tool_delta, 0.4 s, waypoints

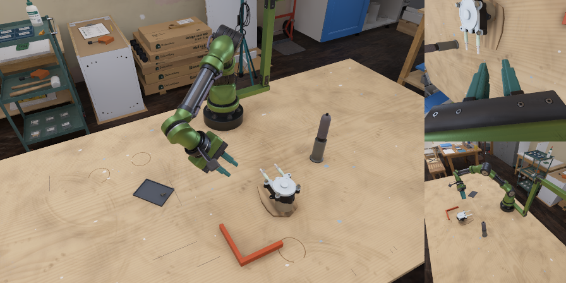R 20 625 619, 58 80 18, -62 57 -53, 25. Camera 783, -3 65 76, 100 4 0

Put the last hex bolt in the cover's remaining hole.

R456538472478499551497
